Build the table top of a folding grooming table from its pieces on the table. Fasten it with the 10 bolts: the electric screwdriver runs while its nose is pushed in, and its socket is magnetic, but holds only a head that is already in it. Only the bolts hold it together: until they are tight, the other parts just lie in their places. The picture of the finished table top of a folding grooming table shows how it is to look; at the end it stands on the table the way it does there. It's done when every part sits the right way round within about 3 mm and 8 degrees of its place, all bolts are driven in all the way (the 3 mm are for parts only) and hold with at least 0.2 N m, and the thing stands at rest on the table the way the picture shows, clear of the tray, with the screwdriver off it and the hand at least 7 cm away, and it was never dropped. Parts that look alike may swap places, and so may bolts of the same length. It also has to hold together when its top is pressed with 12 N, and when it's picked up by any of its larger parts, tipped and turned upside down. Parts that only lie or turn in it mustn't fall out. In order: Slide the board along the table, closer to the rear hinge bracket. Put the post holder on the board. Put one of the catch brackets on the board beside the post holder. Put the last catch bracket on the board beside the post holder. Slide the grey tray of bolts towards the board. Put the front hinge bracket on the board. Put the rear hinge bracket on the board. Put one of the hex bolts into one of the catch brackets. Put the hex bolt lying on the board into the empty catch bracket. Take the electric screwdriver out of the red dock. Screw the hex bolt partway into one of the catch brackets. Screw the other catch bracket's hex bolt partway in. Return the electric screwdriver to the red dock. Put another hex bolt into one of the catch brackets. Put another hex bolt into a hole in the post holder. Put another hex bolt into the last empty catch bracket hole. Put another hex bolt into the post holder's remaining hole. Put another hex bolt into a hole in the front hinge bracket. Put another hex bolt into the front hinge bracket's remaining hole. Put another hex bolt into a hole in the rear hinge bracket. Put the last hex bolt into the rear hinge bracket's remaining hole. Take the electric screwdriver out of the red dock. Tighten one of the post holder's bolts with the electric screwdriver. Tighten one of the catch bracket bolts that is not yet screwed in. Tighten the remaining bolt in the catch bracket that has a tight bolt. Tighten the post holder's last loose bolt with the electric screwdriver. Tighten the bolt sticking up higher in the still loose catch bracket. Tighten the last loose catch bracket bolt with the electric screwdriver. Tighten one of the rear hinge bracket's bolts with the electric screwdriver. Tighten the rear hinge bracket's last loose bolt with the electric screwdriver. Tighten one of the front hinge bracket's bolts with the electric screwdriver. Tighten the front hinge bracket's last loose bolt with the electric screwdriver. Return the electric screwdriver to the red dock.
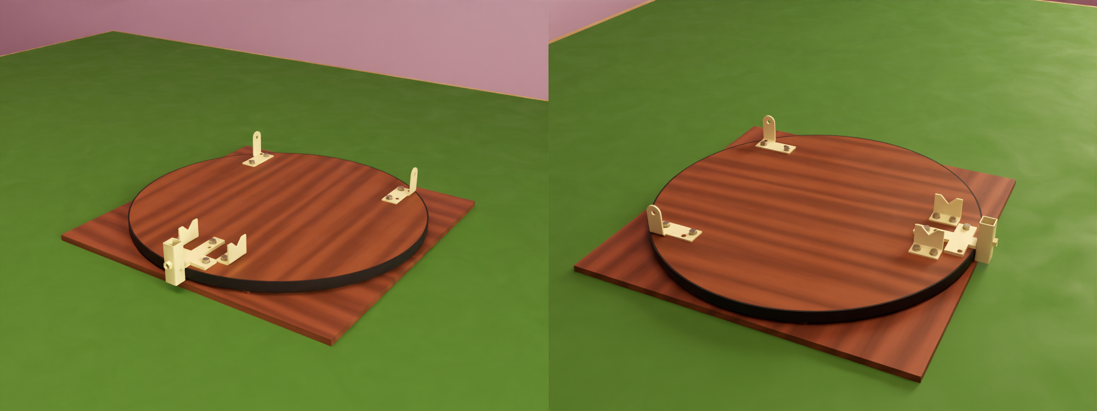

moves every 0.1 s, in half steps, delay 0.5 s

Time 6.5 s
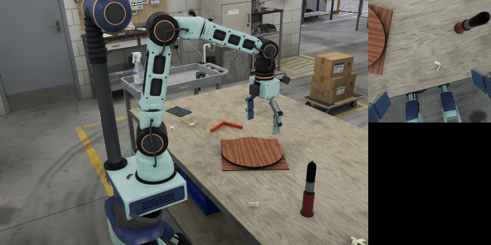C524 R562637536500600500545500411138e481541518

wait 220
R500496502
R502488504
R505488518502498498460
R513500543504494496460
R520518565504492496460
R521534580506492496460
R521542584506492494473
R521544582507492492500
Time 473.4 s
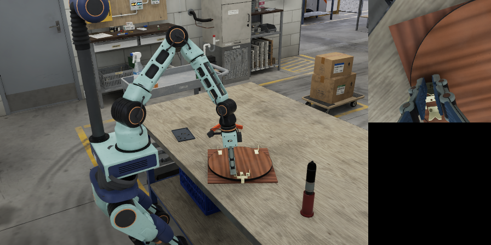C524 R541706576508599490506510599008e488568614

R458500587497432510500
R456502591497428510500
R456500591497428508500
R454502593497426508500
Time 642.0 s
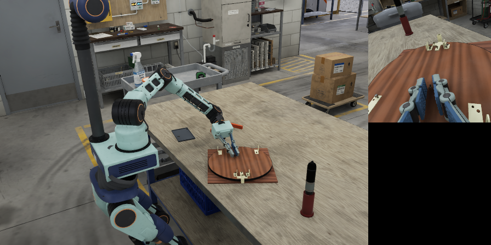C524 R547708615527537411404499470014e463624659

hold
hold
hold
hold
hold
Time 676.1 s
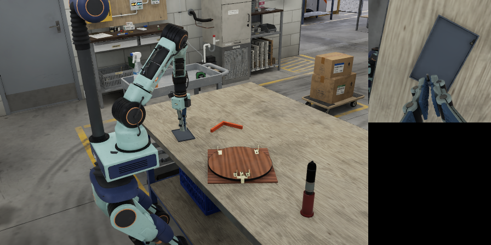C524 R488699674501600501559499581006e486566613

R543496457498576500500
R545498455498580500500
R543496457500578498500
R543496455500578498500
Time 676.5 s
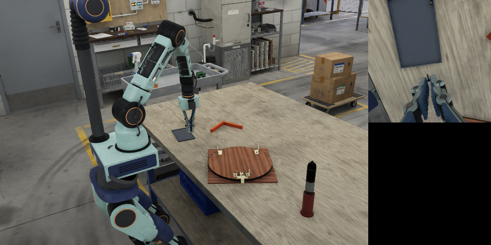C524 R498697664500600500594500533006e483561608

R545498455498578500500e503496486
R545502455498578500500
R545502457500578500500
R543502459500578500500
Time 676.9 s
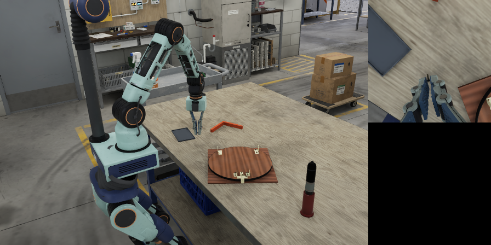C524 R507696655500600500597500475006e481558605

R545502455500578500500
R543506453500578498500
R543506455500578498500
R543506459500578500500
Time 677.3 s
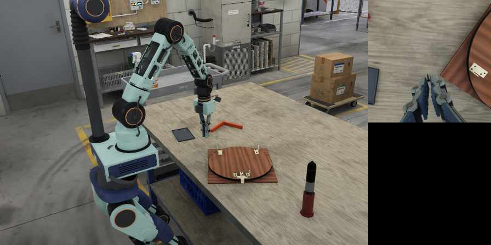C524 R516696645501600500566499425006e481557602

R545508457500578500500
R545510455500578500500
R543510457500576500500
R545508455498578500500
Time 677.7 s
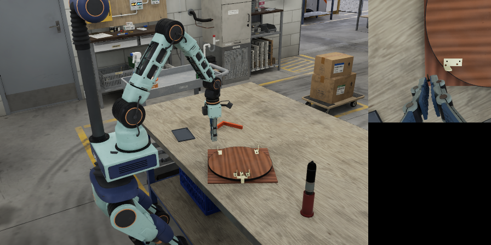C524 R525697636501600500513500401006e482557601

R543510455498580498500
R541514459500576498500
R539522460500570498500
R532528468500554500500
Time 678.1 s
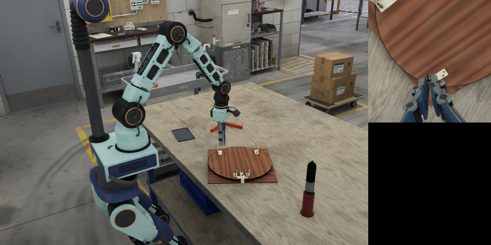C524 R535699627500600500456500410006e485559602

R515530485500526500500
R504524496
R500516500
R500508500
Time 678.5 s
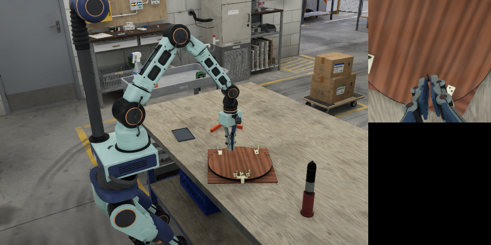C524 R544701618500600500414500449006e488563603

hold
R500502502500500500507
hold
hold
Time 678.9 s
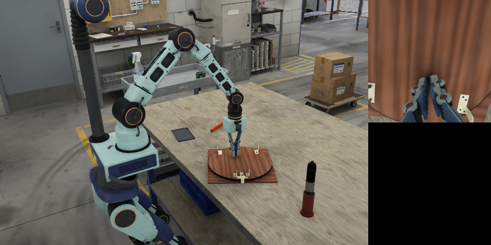C524 R547707615500600500406500466006e493567605

hold
R498500500498500500500
R498494500494500500500
R498488500480502495500e478500537
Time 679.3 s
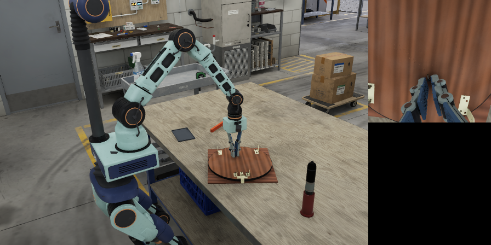C524 R548707615500600500406500466014e493568605

R500484498459504487500
R500486500443504482500e435538628
R502488500435504480500
R504490496441506480500
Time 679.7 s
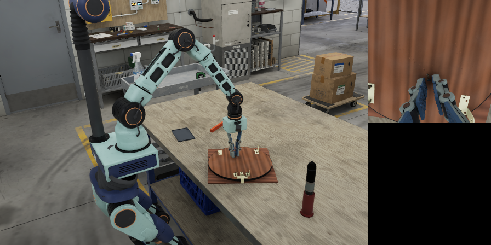C524 R547707615500600499406500466013e493568605

R502492498457504483500
R502494500473502490500
R502498498488500495500
hold
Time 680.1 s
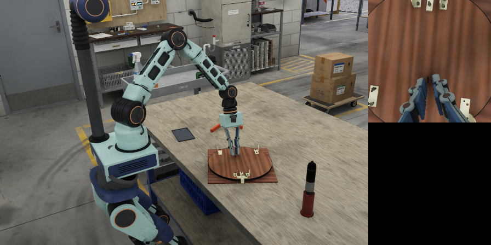C524 R547704614508594468405498469013e485571621

hold
hold
hold
hold
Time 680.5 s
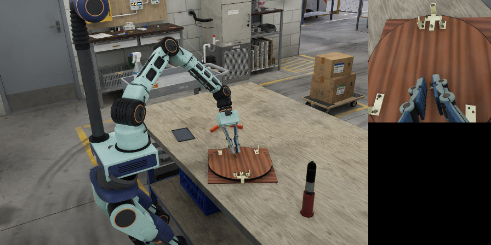C524 R548703614516581444404499472013e475584640

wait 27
R498500500496500500500
R498502502486500497500
R498506504471498490500
R500510506449496485500
R497514508437496482500
R497520508443498482500
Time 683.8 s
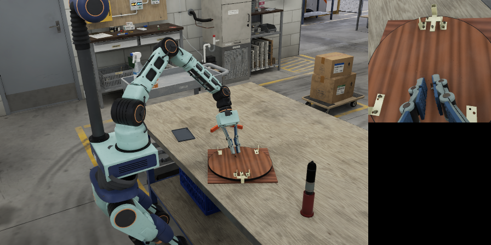C524 R548703613516581443404499472013e474585641

R498520504457498485500
R500514500476498492500
hold
hold
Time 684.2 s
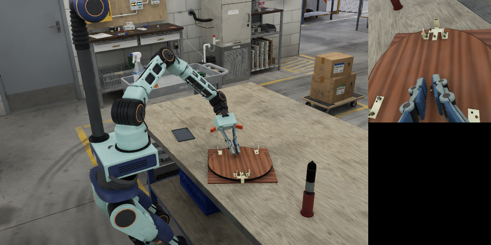C524 R548704614522561424404499471013e469598650

R500502500
hold
hold
hold
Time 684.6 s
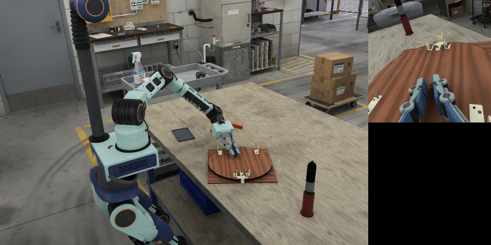C524 R547708615527537411405499470013e465622658

hold
hold
hold
hold
hold
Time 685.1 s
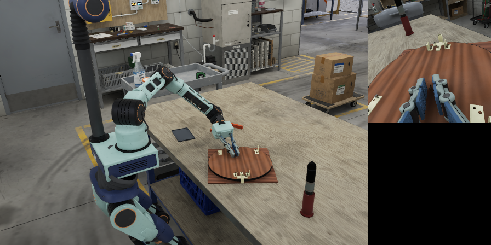C524 R547708614528537411405499470013e465623658

hold
hold
hold
hold
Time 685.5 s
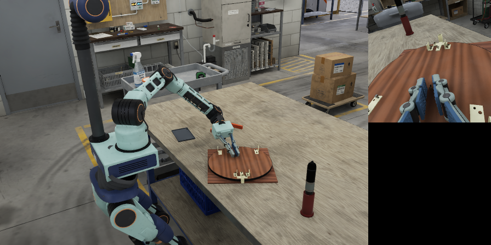C524 R547708614528537411405499470013e465623658

hold
hold
hold
hold
hold
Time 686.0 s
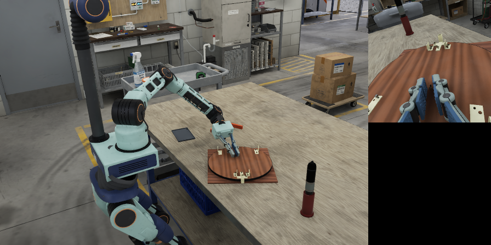C524 R547708614528537411405499470013e465623658

hold
hold
hold
hold
hold
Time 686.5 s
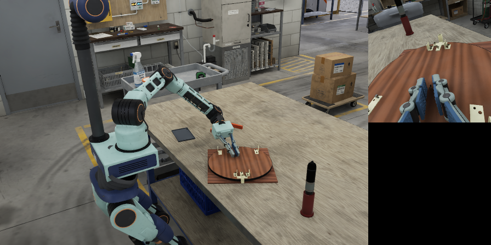C524 R547708614528537411405499470013e465623658

hold
hold
R500500500500500500493
R500500500500500500493
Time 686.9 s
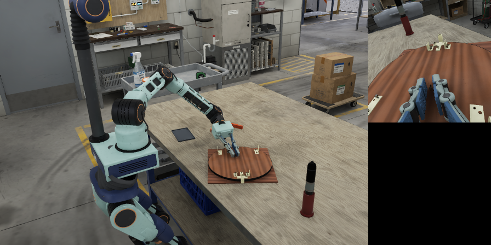C524 R547708614528537411405499470013e465623658

R500500500500500500493
hold
hold
hold
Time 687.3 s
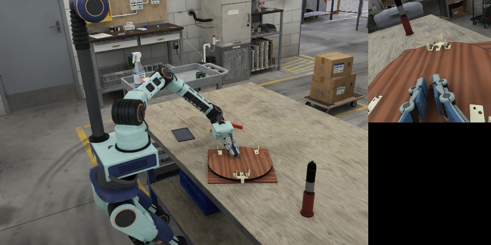C524 R547708614528537411405499470013e465623658

hold
hold
hold
hold
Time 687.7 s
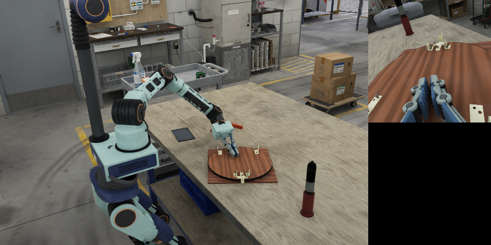C524 R547708615528537411405499470006e465623658

hold
hold
hold
hold
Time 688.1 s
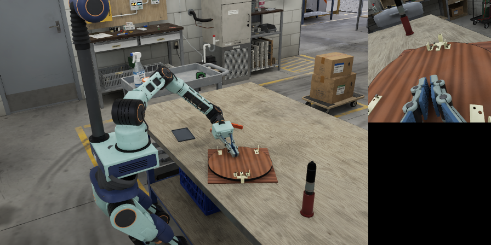C524 R547708614528537411405499470006e465623658

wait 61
R498494500504500498500
R494488502510502495500
R488482503527508488500
R480480503543516481500
R472480502556524478500
R468486504562528478500
R470488504563532480500
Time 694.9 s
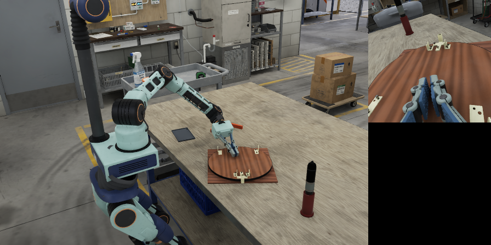C524 R547707615528539412405501470006e464622658

R470488504561534482500
R470490502561538486500e517390427
R470492500561540492500
R472492500558544496500
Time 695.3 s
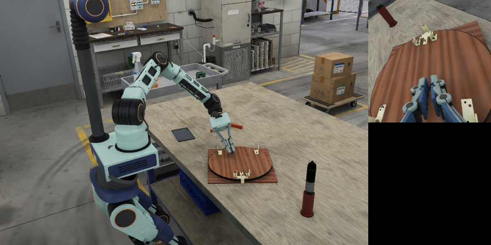C524 R542703615524563426403522487006e460604656

R472494500556544500500
R472494500554544504500
R474494500550540507500
R480496501538530506500
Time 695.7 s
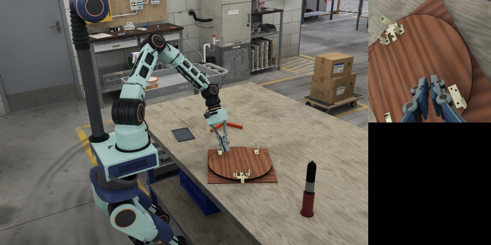C524 R536701617518588456409532526006e460579644

R488498501526522506500
R494498502514512505500
hold
hold
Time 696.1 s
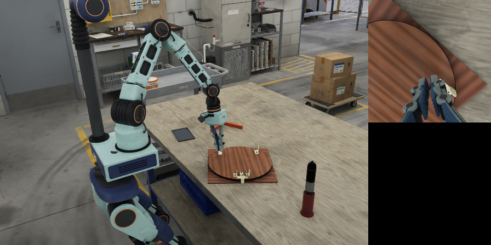C524 R530700617510599491424514563006e468561622

hold
hold
hold
hold
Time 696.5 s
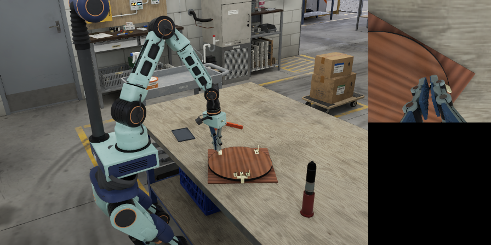C524 R528699617507600506433500574006e474555608

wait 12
R502504502
R508508507
R511514511
R511518513
R507520509
R504518504
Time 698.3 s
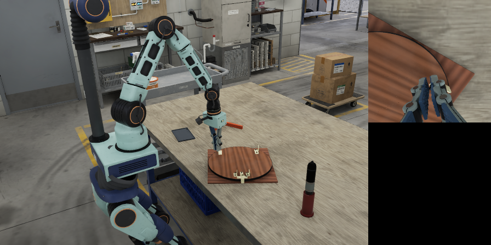C524 R528699617506600506433500574006e474556608

R502514500
R502510500
R500506500
R500504500
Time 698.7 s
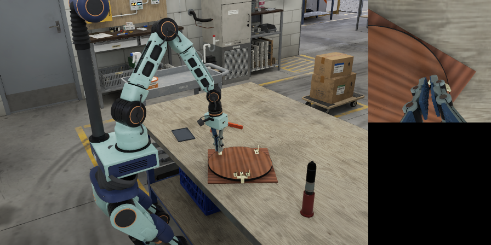C524 R530702619506600506433500574006e476558610

R500504500
hold
hold
hold
